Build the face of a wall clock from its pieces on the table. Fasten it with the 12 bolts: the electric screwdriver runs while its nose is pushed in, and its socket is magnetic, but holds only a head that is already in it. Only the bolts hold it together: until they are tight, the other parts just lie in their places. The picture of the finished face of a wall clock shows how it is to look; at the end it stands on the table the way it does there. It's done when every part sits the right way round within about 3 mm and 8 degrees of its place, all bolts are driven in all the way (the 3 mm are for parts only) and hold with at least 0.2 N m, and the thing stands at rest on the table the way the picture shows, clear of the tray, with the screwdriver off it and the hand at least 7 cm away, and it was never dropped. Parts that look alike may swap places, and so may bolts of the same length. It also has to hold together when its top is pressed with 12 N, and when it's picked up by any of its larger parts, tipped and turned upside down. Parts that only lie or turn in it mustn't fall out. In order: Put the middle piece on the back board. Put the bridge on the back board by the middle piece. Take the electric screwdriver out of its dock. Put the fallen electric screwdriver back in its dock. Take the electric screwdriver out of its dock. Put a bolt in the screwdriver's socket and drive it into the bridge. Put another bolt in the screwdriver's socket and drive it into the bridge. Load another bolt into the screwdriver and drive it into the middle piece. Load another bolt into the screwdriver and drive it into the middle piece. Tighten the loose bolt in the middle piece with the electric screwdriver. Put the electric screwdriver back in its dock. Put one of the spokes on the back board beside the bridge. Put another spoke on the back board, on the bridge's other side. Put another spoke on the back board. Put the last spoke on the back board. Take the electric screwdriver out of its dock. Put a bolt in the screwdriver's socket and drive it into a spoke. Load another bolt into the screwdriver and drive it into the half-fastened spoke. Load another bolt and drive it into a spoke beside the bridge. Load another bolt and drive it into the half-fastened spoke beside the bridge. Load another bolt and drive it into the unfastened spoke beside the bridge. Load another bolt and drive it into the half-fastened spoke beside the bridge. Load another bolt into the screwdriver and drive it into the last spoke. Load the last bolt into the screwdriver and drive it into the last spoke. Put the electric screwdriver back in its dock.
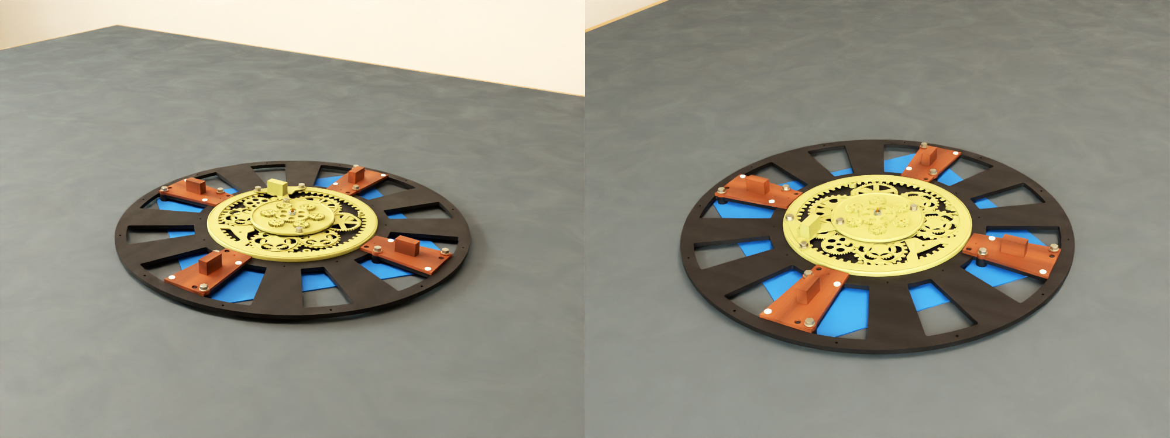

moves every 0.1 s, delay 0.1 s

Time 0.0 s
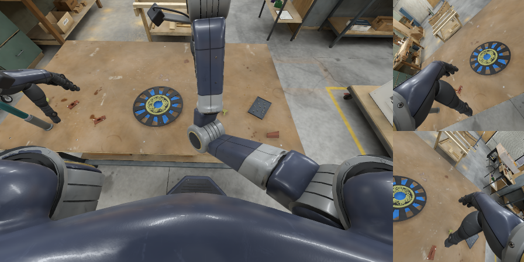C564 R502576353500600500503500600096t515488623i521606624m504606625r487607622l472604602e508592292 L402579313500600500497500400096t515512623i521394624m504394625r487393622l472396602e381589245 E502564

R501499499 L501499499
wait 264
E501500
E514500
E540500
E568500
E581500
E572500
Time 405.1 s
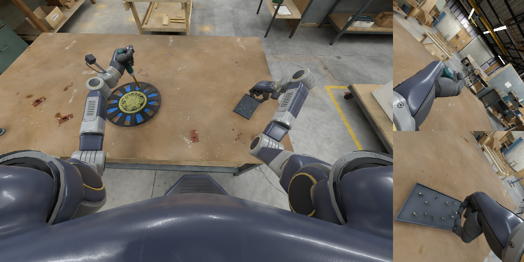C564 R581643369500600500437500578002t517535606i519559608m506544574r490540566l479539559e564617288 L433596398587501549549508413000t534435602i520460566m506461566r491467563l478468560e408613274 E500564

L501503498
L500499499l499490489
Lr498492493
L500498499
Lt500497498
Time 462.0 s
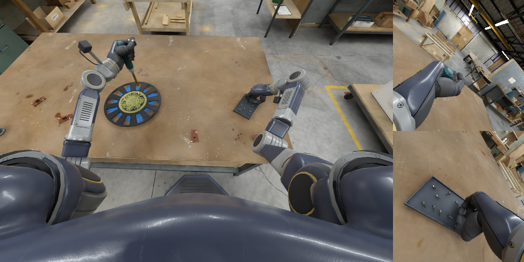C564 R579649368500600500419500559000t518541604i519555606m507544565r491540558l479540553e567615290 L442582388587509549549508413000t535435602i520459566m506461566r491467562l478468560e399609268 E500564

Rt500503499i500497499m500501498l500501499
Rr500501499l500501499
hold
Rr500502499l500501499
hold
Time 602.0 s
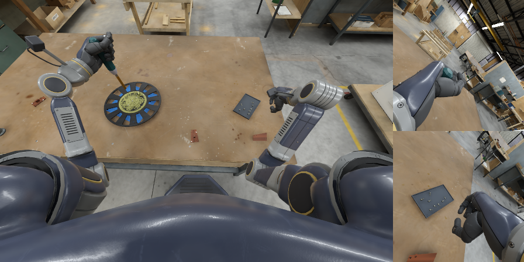C564 R584620340500600500518500598003t517533606i518561608m507544574r491540566l479539560e560627269 L431568369590503543543505410000t534435602i520459566m506461566r490467562l478468559e410619263 E500564

L464503490500508501500
L475502492500505501500
L486500495500503500500
L495499498500502500500
L500499499
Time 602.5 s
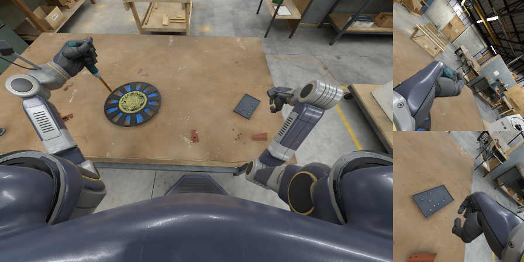C564 R584620340500600500518500598003t517533606i518561608m507544574r491540566l479539560e560627269 L416570365594502534534505406000t534435601i520459566m505461566r491467562l478468559e405615263 E500564

Lt499498499
hold
Lt500498500
Lm500495489 B499504500
B497511500
B495518500
B493525500
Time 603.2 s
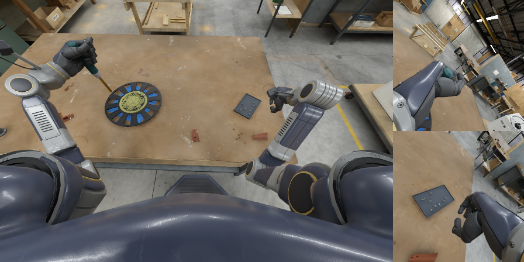C564 R583621339500600500518500598003t517533606i518561608m507544574r491540566l479539560e559627268 L416570365594503533533505406000t535435603i520459566m505461566r491467562l478468559e403614263 E500564

Lt499497498 B491532500
B490538500
Li501496489r499491495 B488544500
B487549500
L499499498500500501500t499497497l500490490 B485554500
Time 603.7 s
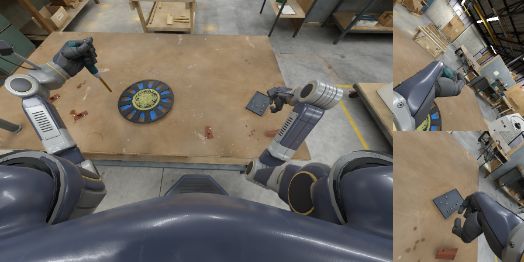C564 R583620339500600500518500598003t517533606i518561608m507544574r491540566l479539560e560627268 L416570365594502533533505406000t535435603i520459566m505461566r491466562l478468559e404614264 E500564

B484558500
B483562500
B483564500
Lm501494489r499492494 B482566500
Ll500490491 B481568500
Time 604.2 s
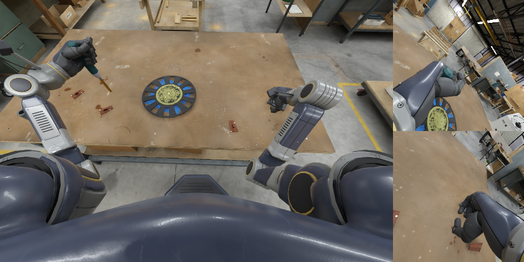C564 R584620340500600500518500598003t517533606i518561608m507544574r491540566l479539560e557627268 L416570365594503533533505406000t534434601i521459566m505461566r491466562l478468558e401614263 E500564

B481569500
Lt499498499 B481569500
B482568500
Lm500495489 B482566500
B483563500
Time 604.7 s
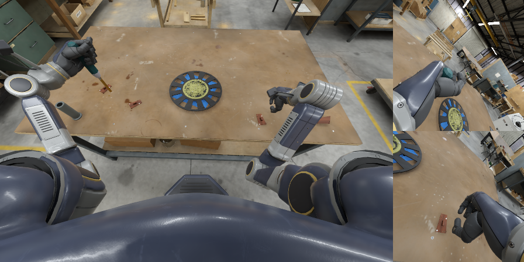C564 R584620340500600500518500598003t517533606i518561608m507544574r491540566l479539560e561627269 L416570365594503533533505406000t534434601i521459566m506461566r491467562l478468559e405614264 E500564

L502498499 B483560500
Lm499494489 B484557500
B486552500
Li500495490 B487547500
B489542500
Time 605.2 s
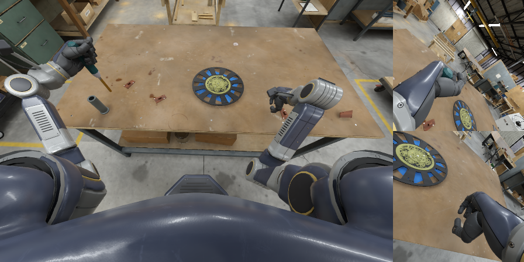C564 R584620340500600500518500598003t517533606i518561608m507544574r491540566l479539560e561627269 L417570365594502533533505406000t534435602i521459566m505461566r491467562l478468559e405614264 E500564

B490536500
Lt500498499l499490491 B492529500
B494523500
B496516500
B497509500
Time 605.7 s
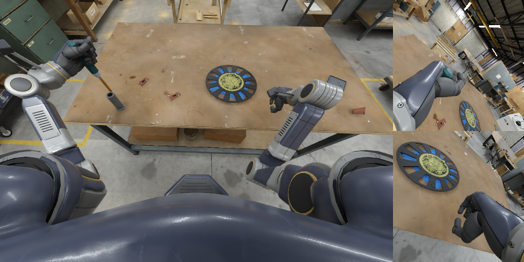C564 R584620340500600500518500598003t517533606i518561608m507544574r491540566l479539560e561627269 L417570365594502533533505406000t535435602i520459566m505461566r491467562l478468559e405614264 E500564

hold
hold
hold
hold
Lm500495489
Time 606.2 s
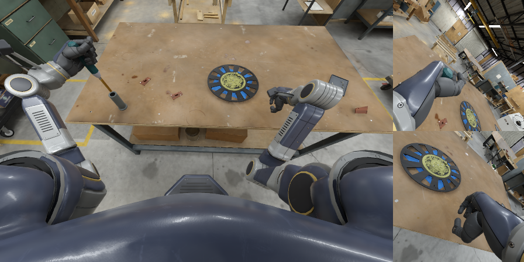C564 R584620340500600500518500598003t517533606i518561608m507544574r491540566l479539560e560627269 L417570365594503533533505406000t535435602i520459566m505461566r491467562l478468559e404614264 E500564

hold
Li501496490
hold
Lt499498498
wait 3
Ll500490492
hold
Lt499498499
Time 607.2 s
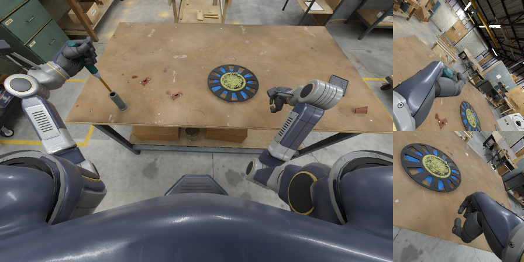C564 R584620340500600500518500598003t517533606i518561608m507544574r491540566l479539560e560627269 L416570365594503533533505406000t535435601i521459566m505461566r491466562l478468559e404614264 E500564

Ll500490491
hold
hold
hold
Lm501495489
hold
Lt500498499
hold
hold
Lt499498499m500495489
Li500495490
hold
hold
Lm499495489
hold
Ll499490491
Lr499491495
hold
hold
hold
hold
hold
Lr499492494
hold
Li501496490m500495489
Lt499497499
hold
hold
Ll500490491
hold
Lt499497497
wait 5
Lm501495489
hold
Lt500498499
hold
hold
Lm500495489
hold
hold
hold
Lm499495489r500492494
hold
hold
hold
hold
Li500495490
hold
hold
Lt499498498r499492494
hold
hold
Lt499498499
Lm500494489
hold
hold
hold
Ll499491490
hold
hold
Lr499491495
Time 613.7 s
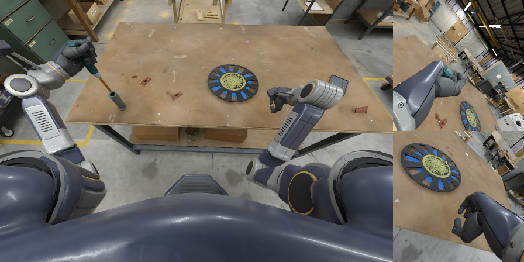C564 R584620340500600500518500598003t517533606i518561608m507544574r491540566l479539560e560627269 L416570365594503533533505406000t534435602i520459566m505461566r491466562l477468558e404614264 E500564

Ll500490491
hold
hold
hold
Lt500498499i501496490
hold
hold
hold
Lm501495489
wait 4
Lm500495489r498492494
hold
hold
hold
L500500499t499497499m499494489
L500502499r499491494l500490492
L499504499
L499504499r500491494
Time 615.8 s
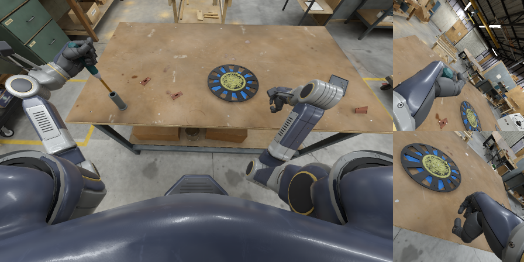C564 R584620340500600500518500598003t517533606i518561608m507544574r491540566l479539560e560627269 L416571365594503533533505406000t535435603i521459566m505461566r490467562l478468559e405614264 E500564

L499504500l500490491
L499504500t499497498
L500504499
L500504499t499497497
L500504499
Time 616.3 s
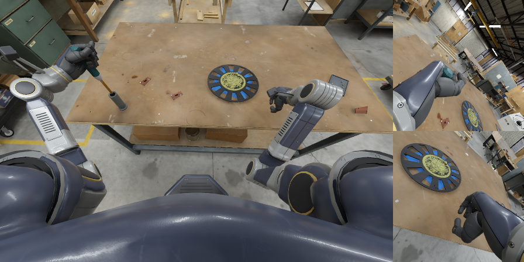C564 R584620340500600500518500598003t517533606i518561608m507544574r491540566l479539560e560627269 L415574365594503533533505406000t535435602i521459566m505461566r491466562l478467559e406615263 E500564

L501504499
L501505499m500495489
L501505499
L501504498i500495490
L501503499
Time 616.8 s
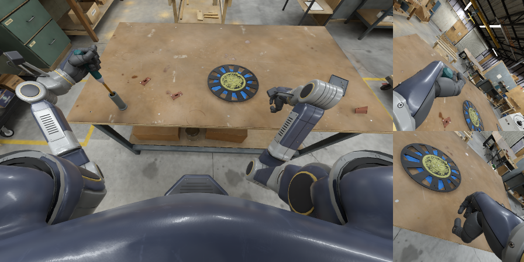C564 R584620340500600500518500598003t517533606i518561608m507544574r491540566l479539560e560627269 L415577365594502533533505406000t534434601i520459566m505461566r491466562l478467559e407617263 E500564

L500502499
hold
Lt499498499
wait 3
L501501499
L501505499
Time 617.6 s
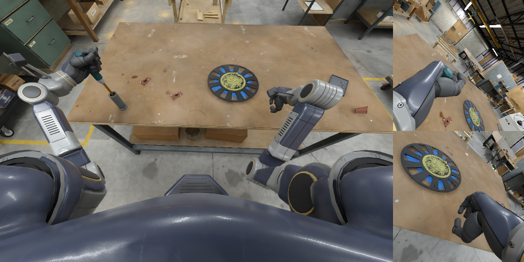C564 R584620340500600500518500598003t517533606i518561608m507544574r491540566l479539560e560627269 L415578365594503533533505406000t534434602i520459566m505461566r491466562l478467559e407617263 E500564

L501512499
L501520499
L501524499l499490491
L501525499r498492494
L501521499
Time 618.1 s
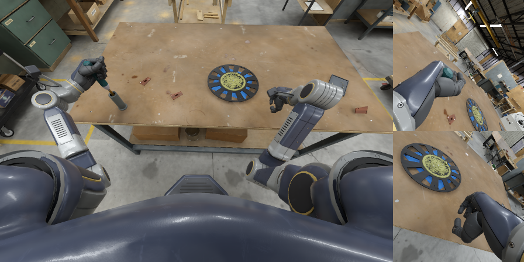C564 R584620340500600500518500598003t517533606i518561608m507544574r491540566l479539560e560627269 L415588365594503533533505406000t534434602i520459566m505461566r491466562l478468559e411619261 E500564

L500515499m501495489
L500507499
hold
Li501496489r500491494
hold
Lt499498499m500495489
hold
